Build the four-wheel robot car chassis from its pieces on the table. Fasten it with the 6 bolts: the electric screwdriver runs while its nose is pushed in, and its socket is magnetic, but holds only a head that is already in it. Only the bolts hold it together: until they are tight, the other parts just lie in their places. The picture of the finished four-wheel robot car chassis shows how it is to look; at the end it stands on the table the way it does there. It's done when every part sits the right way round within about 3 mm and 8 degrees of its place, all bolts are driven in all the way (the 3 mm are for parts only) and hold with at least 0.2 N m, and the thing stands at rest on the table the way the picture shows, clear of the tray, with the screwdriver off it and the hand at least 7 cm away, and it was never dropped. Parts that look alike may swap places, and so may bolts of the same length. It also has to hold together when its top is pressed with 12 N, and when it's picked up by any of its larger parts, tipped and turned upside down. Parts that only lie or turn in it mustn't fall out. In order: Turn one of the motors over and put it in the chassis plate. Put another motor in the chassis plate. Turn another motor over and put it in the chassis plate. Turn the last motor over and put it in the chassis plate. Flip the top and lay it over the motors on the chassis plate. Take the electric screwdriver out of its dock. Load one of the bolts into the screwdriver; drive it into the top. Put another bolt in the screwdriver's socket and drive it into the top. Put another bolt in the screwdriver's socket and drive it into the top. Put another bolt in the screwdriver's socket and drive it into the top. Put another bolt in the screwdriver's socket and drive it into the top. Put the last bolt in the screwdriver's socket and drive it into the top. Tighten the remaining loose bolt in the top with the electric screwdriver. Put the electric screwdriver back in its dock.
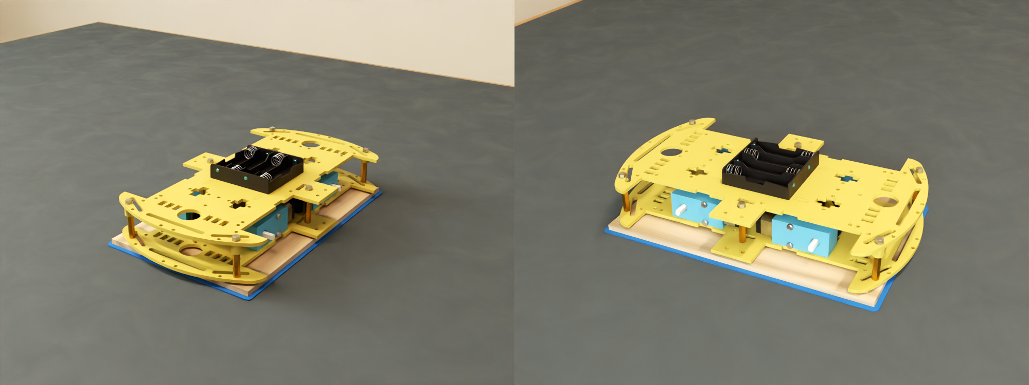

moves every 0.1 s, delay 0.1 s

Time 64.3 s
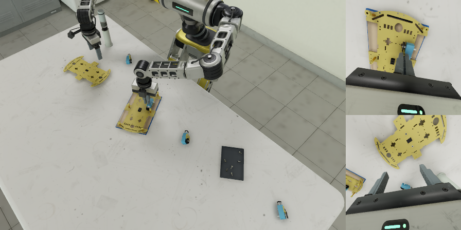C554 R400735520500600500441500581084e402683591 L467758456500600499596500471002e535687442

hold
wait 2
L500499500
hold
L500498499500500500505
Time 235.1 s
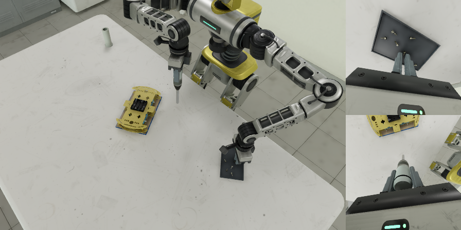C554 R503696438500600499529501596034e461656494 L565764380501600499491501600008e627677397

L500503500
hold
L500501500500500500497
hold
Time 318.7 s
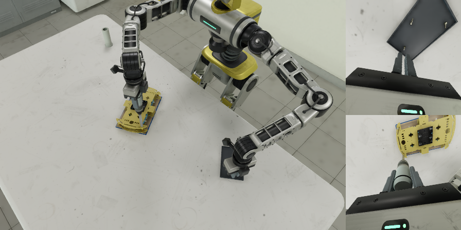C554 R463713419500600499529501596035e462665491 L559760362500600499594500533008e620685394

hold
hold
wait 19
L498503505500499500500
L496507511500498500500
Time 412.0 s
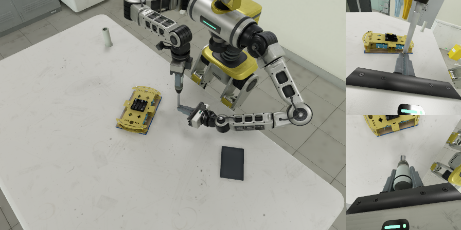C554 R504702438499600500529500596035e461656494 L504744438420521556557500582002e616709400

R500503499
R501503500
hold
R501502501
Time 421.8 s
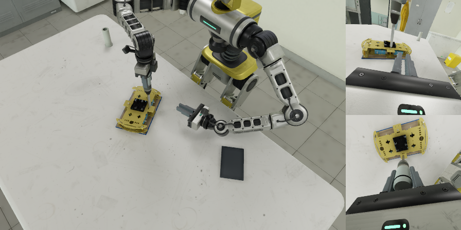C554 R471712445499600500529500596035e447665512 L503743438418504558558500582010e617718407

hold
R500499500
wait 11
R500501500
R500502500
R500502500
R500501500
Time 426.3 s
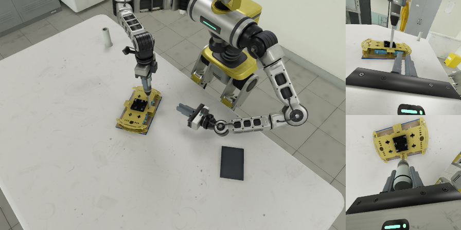C554 R471714445499600500529500596035e447665512 L504743438418504558558500582010e617718407

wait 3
R500500500
R500498501
R500498501
hold
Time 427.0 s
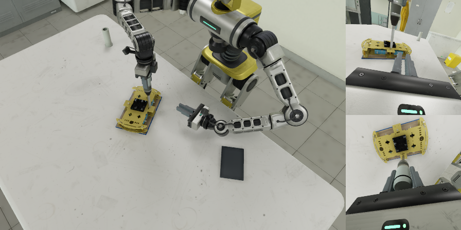C554 R471713446499600500529500596035e447665512 L503743438418504558558500582010e617718407

R500500500
R500502501
R500503501
L500500500
hold
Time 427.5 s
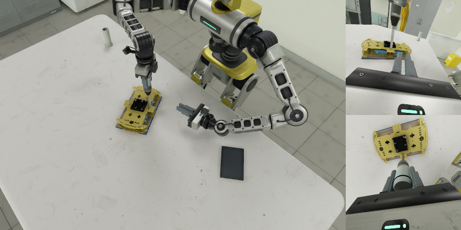C554 R471714446499600500529501596035e446665513 L504743438418504558558500582010e617718407

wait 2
R500501500
R500499500
R501498499
R501498499
hold
R500501500
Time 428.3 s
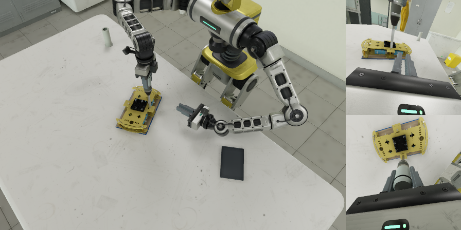C554 R471713445499600500529500596035e447665512 L503743438418504558558500582010e617718407

R500503500
hold
R500500500
hold
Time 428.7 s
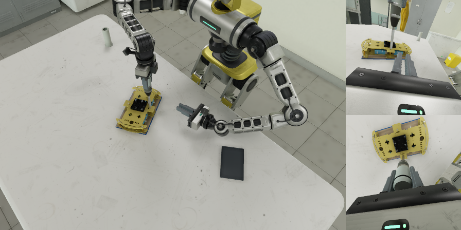C554 R471714445499600500529500596035e447665512 L503743438418504558558500582010e617718407

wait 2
R500501500
R500504500
R500506500
R500507500
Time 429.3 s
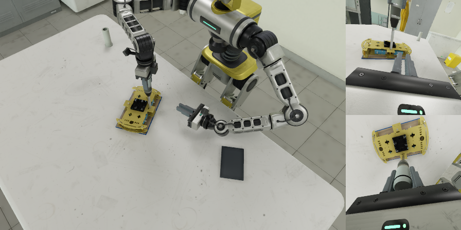C554 R471715445499600500529500596035e447666512 L504743438418504558558500582010e617718407

R500507500
hold
hold
hold
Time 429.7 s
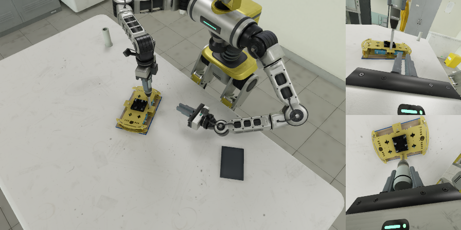C554 R471716445499600500529500596035e447666512 L504743438418504558558500582010e617718407

R500505500
hold
hold
R500506500
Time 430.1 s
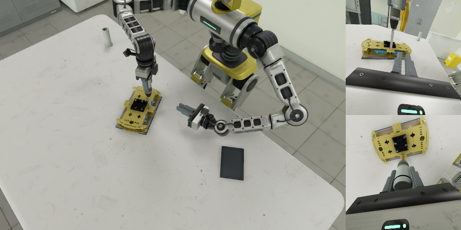C554 R472716445499600500529500596035e447666512 L504743438418504558558500582010e617718407

hold
R500505500
hold
hold
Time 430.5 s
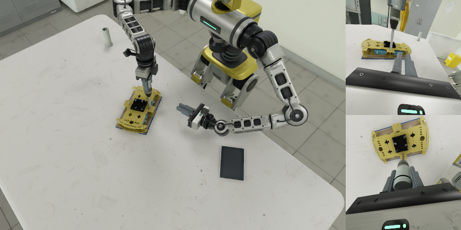C554 R472716445499600500529500596035e447666512 L504743438418504558558500582010e617718407

R500505500
hold
R500506500
hold
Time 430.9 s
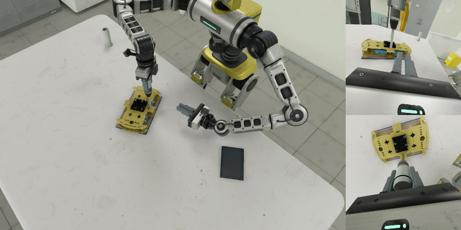C554 R472716445499600500529500596035e447666512 L504743438418504558558500582010e617718407

hold
hold
hold
hold
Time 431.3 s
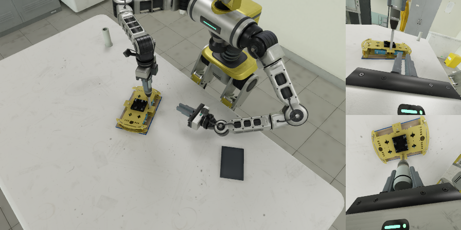C554 R472716445499600500529500596035e447666512 L504743438418504558558500582010e617718407

hold
hold
R500506500
hold
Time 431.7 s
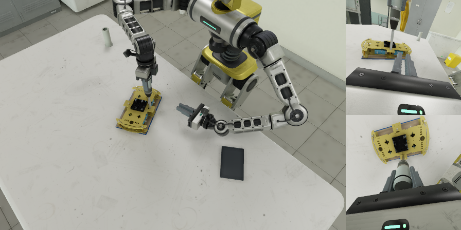C554 R472717445499600500529500596035e447666512 L504743438418504558558500582010e617718407

hold
hold
hold
hold
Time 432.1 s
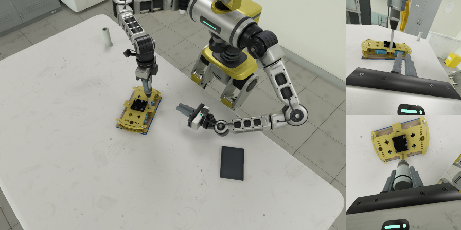C554 R472717445499600500529500596035e447666512 L504743438418504558558500582010e617718407

hold
R500506500
hold
hold
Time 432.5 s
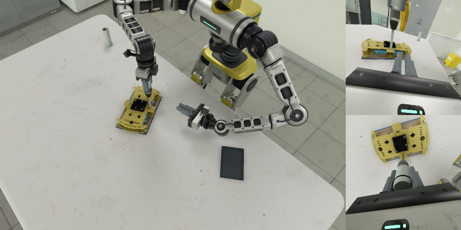C554 R472717445499600500529500596035e447666512 L504743438418504558558500582010e617718407

hold
R500506500
hold
hold
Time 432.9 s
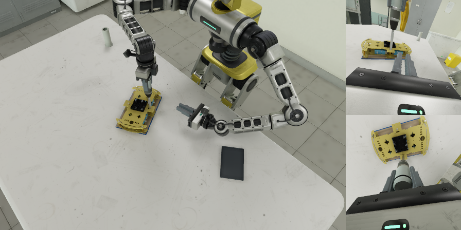C554 R472717445499600500529500596035e447667512 L504743438418504558558500582010e617718407

hold
hold
Re499524499
hold
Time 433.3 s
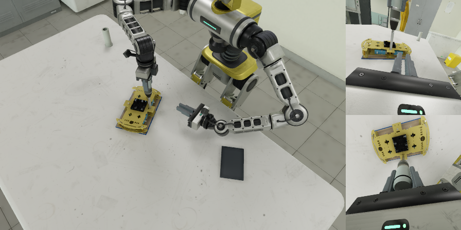C554 R472717445499600500528500596035e447667512 L504743438418504558558500582010e617718407

hold
R500506500
hold
hold
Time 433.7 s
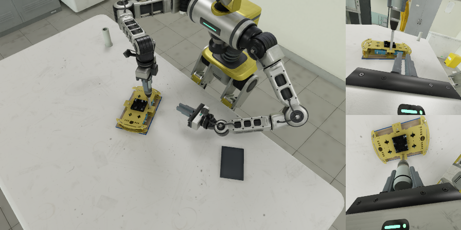C554 R472717445499600500529500596035e446672512 L504743438418504558558500582010e617719406

R500507500
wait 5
R500505500
R500503500
R500500500
R501495500
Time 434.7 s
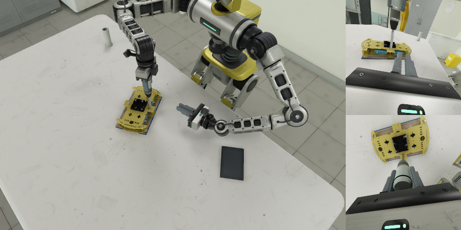C554 R472717445499600500529500596035e446672512 L504743438418504558558500582010e617719406

R501493500
R500491500
R500491500
hold
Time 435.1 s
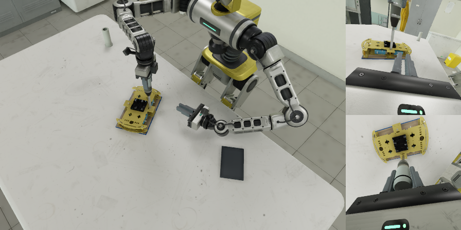C554 R472714445499600500529500596035e447671512 L504743438418504558558500582010e617719406

hold
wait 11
R500498500
R500496500
R500492501
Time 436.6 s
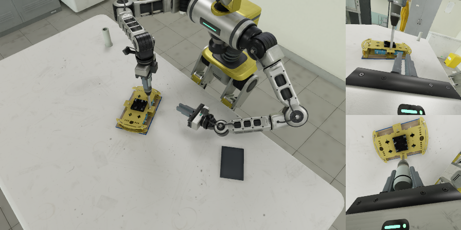C554 R471713445499600500529500596035e447670512 L503743438418504558558500582010e617719406

R501488506
R503485513
R507486523e494485518
R510489532
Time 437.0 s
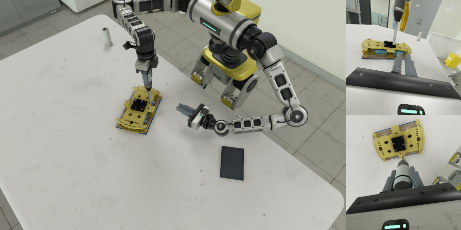C554 R473709449499600500529500596035e446668513 L503743438418504558558500582010e617719406

R513495539e491491529
R514501541
R512506536
R509509528500500500500
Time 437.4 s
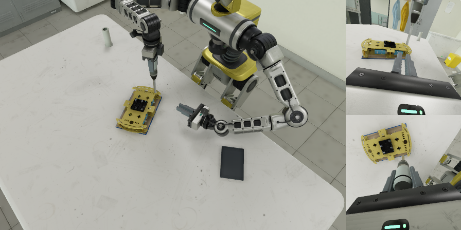C554 R479708467499600500529501596035e442665527 L504743438418504558558500582010e617719406

R505512516
R501512507
R500510503
R499506502
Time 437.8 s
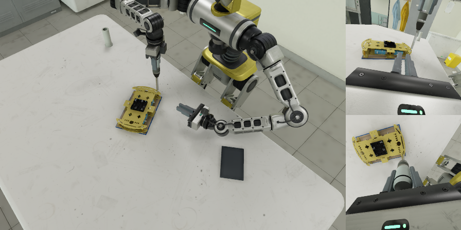C554 R480713471499600500529501596035e441667531 L503743438418504558558500582010e617719406

hold
R500500500
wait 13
R500501501
R501503501
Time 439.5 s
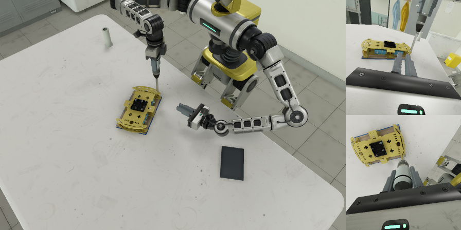C554 R480714472499600500529501596035e441668531 L503743438418504558558500582010e617719406

R501505500
R501506500
R500507500
hold
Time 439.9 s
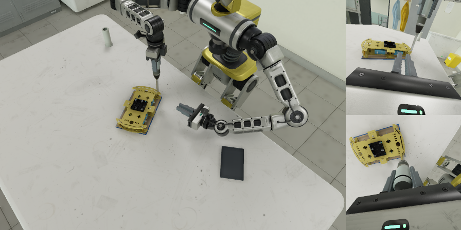C554 R480716472498600500529501596035e441669531 L504743438418504558558500582010e617719406

hold
hold
R500504500
hold
